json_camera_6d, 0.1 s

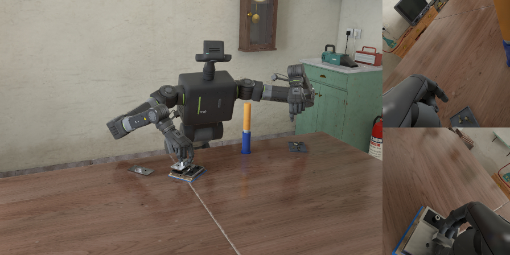R -29 137 1485, 6 95 31, 83 13 -54, 16, tips 15 31 125, 24 63 125, 7 62 125, -10 41 64, -22 40 57. L 471 -50 1684, 2 94 33, 19 -32 93, 30, tips 15 -16 124, 15 -77 126, 6 -44 74, -10 -40 66, -22 -40 60. Base. Camera 671, -2 -94 -33
{"right": {"position": [-0.029, 0.137, 1.485], "rotation": [0.555, -0.289, 0.780, 0.830, 0.129, -0.543], "gripper": 0.016, "thumb": [0.015, 0.031, 0.125], "index": [0.024, 0.063, 0.125], "middle": [0.007, 0.062, 0.125], "ring": [-0.010, 0.041, 0.064], "little": [-0.022, 0.040, 0.057]}, "left": {"position": [0.471, -0.050, 1.684], "rotation": [-0.982, -0.041, 0.183, 0.186, -0.325, 0.927], "gripper": 0.030, "thumb": [0.015, -0.016, 0.124], "index": [0.015, -0.077, 0.126], "middle": [0.006, -0.044, 0.074], "ring": [-0.010, -0.040, 0.066], "little": [-0.022, -0.040, 0.060]}, "base": [0.000, 0.000, 0.000]}

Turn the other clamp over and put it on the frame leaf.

{"right": {"position": [-0.029, 0.138, 1.487], "rotation": [0.559, -0.280, 0.780, 0.817, 0.026, -0.576], "gripper": 0.016, "thumb": [0.015, 0.030, 0.125], "index": [0.024, 0.063, 0.125], "middle": [0.007, 0.063, 0.125], "ring": [-0.010, 0.041, 0.065], "little": [-0.022, 0.040, 0.058]}, "left": {"position": [0.470, -0.050, 1.684], "rotation": [-0.982, -0.041, 0.183, 0.186, -0.324, 0.927], "gripper": 0.030, "thumb": [0.015, -0.016, 0.124], "index": [0.016, -0.078, 0.126], "middle": [0.006, -0.044, 0.074], "ring": [-0.010, -0.040, 0.065], "little": [-0.022, -0.040, 0.060]}, "base": [0.000, 0.000, 0.000]}
